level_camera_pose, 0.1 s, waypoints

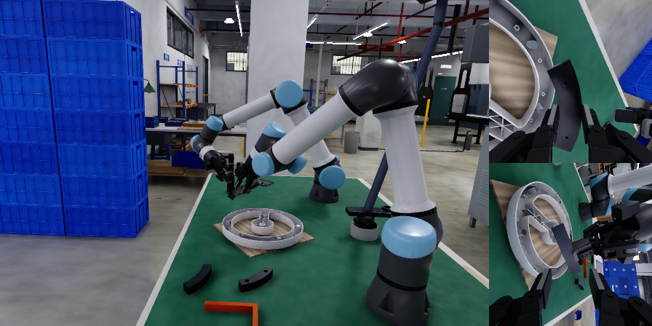R -64 362 1317, 55 35 -76, 1 -91 -41, 46. L 2 379 1221, -40 85 34, -66 -53 53, 28. Camera 542, 1 23 97, 100 -3 0
R484591579555535424501409459046 L501595555460585534434447553028

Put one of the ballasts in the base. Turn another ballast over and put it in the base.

R482591583543560433507424436046 L499600555476595520426468559001
